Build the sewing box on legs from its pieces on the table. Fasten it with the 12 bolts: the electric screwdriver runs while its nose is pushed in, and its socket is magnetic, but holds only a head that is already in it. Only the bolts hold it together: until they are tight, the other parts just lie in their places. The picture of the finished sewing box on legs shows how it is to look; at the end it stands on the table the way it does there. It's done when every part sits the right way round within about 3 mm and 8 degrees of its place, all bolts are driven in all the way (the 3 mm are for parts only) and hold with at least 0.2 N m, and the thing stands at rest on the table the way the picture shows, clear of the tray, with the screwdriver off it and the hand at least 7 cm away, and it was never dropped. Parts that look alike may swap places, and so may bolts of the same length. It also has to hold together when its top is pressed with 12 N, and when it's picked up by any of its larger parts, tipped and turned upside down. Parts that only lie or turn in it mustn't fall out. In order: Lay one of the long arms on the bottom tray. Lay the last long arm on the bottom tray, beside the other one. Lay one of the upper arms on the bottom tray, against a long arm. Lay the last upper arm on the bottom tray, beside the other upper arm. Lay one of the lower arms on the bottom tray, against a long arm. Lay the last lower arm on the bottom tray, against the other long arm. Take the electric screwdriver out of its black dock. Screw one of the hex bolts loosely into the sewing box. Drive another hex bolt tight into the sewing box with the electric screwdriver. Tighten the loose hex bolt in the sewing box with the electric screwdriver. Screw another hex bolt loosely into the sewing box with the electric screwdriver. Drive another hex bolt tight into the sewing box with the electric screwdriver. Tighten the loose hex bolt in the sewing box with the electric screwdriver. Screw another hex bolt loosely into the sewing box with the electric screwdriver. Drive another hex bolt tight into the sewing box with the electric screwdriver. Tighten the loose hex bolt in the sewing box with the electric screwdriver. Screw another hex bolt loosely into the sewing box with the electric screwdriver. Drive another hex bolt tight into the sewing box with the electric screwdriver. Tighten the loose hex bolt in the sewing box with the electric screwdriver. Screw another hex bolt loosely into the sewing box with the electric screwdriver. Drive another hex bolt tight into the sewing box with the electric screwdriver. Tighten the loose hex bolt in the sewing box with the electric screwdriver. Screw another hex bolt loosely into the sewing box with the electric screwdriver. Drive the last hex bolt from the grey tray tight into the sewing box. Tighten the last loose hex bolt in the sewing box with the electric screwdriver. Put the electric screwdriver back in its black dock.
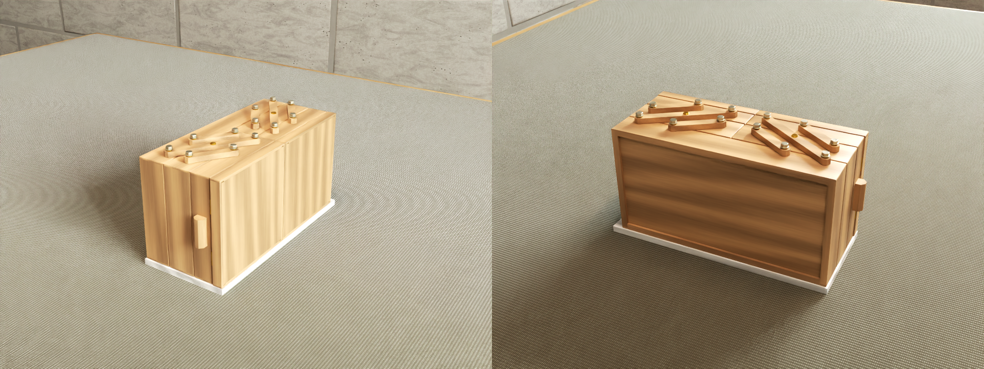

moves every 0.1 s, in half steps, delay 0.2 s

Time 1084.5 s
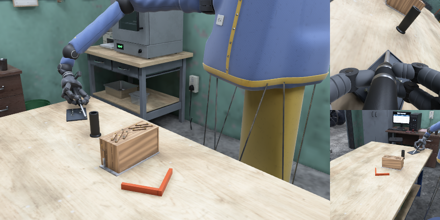C522 R392636621544545423443448437016t500476659i515518658m485511659e445521726

R504496498484486528500
R504496498484486528500
R504496498486486528500
R502496498486486528500
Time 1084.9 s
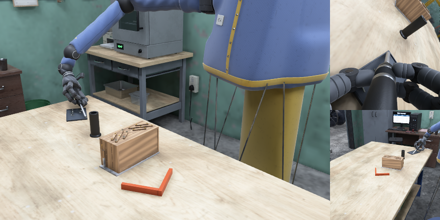C522 R392636621543545422460432438016t500476659i515518658m485511659e446520727

R502496498492490518500
hold
hold
hold
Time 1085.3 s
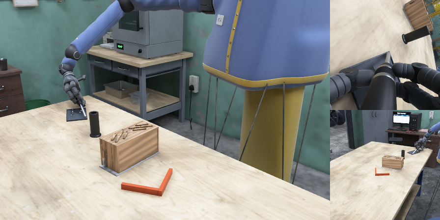C522 R392635621543545422477422442016t500476659i515518658m485511659e445519726

Re528616518
hold
Rt500513493i500488497
hold
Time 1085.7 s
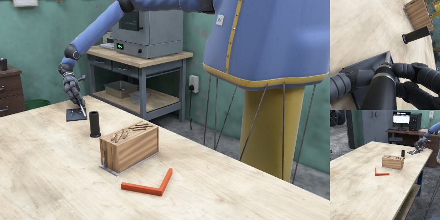C522 R392636620542546422477422442016t500476659i515518658m485511659e447527728

R506494500500500500500i500489497
R504494498
hold
hold
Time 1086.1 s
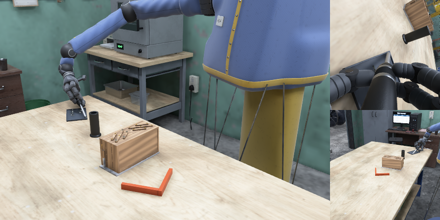C522 R392635621543545422477422442016t500476659i515518658m485511659e449533730

R500494500
R498492502i500488496
R494486504
R492480504
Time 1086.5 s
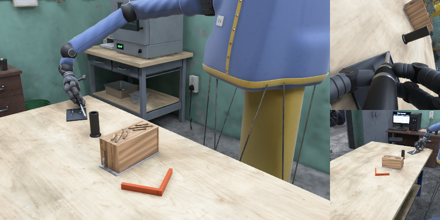C522 R392635621543545422476422442016t500476659i515518659m485511659e449533730

R492474498504500502500
R492474494
R496482494
R500490498502500500500
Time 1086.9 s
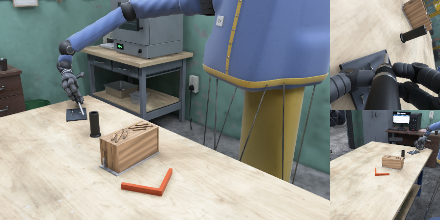C522 R390631621542547422477423441016t500476658i515518659m485511659e449531729

hold
hold
hold
hold
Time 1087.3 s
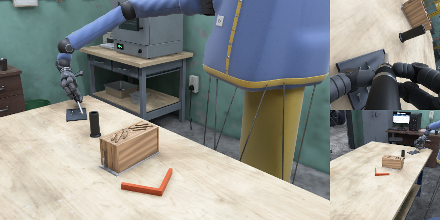C522 R389630621542547423477423440016t500476658i515518659m485511659e449531729

Ri500487495
R502496498
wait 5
Rm500494496
Ri500487494
hold
hold
Rt500512494
hold
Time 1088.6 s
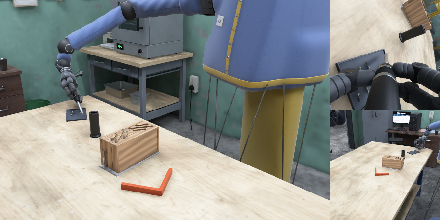C522 R389630621542547423477423440016t500476658i515518659m485511659e448531729

hold
hold
hold
hold
hold
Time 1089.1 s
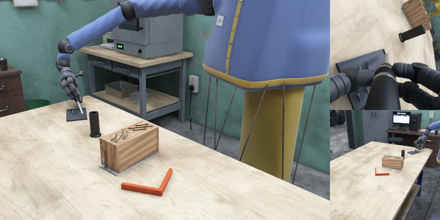C522 R389630621542547423477423440016t500476658i515518659m485511659e448531729

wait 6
Ri500486494
hold
Rm500494497
hold
Ri500486493
hold
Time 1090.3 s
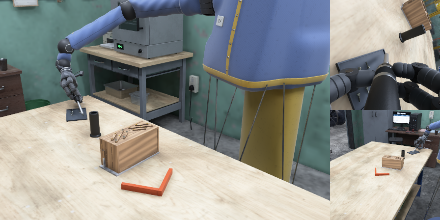C522 R389630621542547423477423440016t500476658i515518659m485511659e448531729

hold
hold
hold
hold
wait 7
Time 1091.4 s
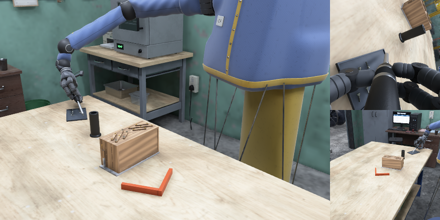C522 R389630621542547423477423440016t500476658i515518659m485511659e448531729

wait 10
Ri500486492
hold
hold
Rt500512495
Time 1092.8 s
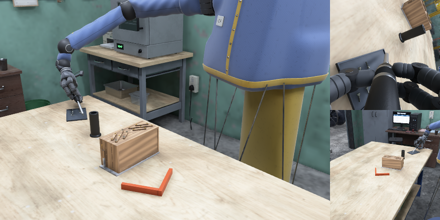C522 R389630621542547423477423440016t500476658i515518659m485511659e448531729

Rm500495497
hold
hold
hold
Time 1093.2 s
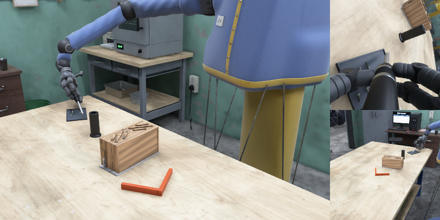C522 R389630621542547423477423440016t500476659i515518659m485511659e448531729

hold
hold
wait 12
Ri500485492
hold
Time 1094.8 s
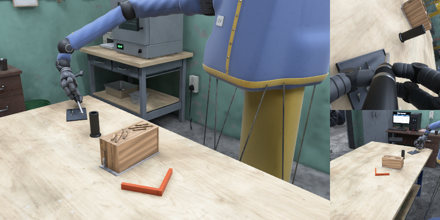C522 R389630621542547423477423440016t500476659i515518659m485511659e448531729

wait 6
Rm500495498
hold
hold
Rt500513494
hold
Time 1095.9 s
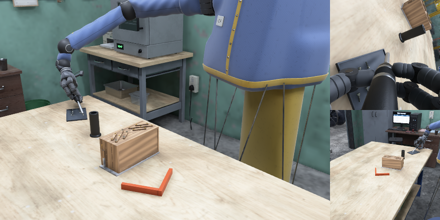C522 R389630621542547423477423440016t500476659i515518659m485511660e448531729

hold
hold
hold
hold
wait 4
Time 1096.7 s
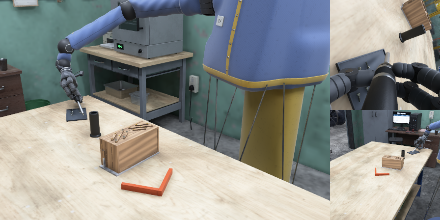C522 R389630621542547423477423440016t500476659i515518659m485511660e448531729

hold
hold
hold
hold
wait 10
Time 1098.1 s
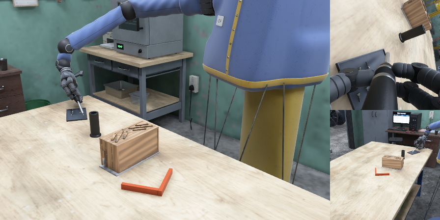C522 R389630621542547423477423440016t500476659i515518659m485511660e448531729

hold
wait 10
Rm500496498
hold
hold
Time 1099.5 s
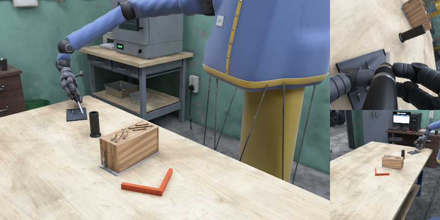C522 R389630621542547423477423440016t500476659i515518659m485511660e448531729

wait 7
Ri500485491
hold
hold
hold
hold
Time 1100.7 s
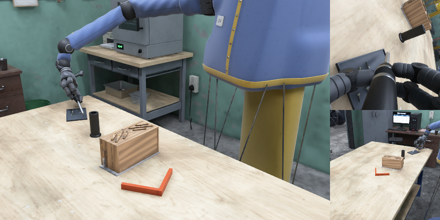C522 R389630621542547423477423440016t500476659i515518659m485511660e448531729

hold
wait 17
R504482498502500502500
R504456496506500504500
R506428496510500506500
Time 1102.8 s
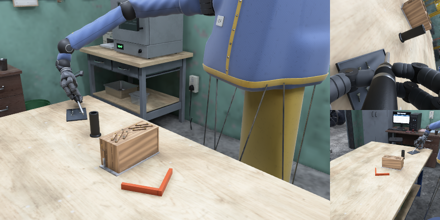C522 R389630621542547423477423440016t500476659i515518659m485511660e449530730

R508404492514500506500e508452516
R508394488516500508500
R510392484516500508500
R514396474518500508500e500454502
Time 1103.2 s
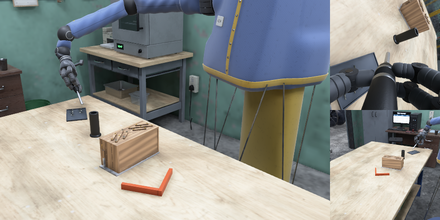C522 R390612619539557427480428434016t500476659i515518658m485511660e452521735

R523404458520498508500
R529416436520498510500
R537436423520500510500
R541450415520500510500e473474466
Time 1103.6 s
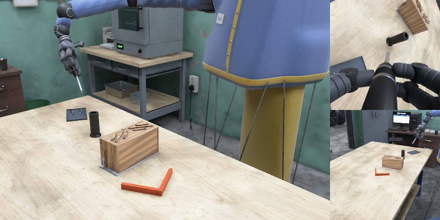C522 R395591609534570437485438423016t500476659i515518658m485511660e452512735

R547464409518498508500
R549474407516498508500
R549478405516500508500e459480443
R549482405516500508500
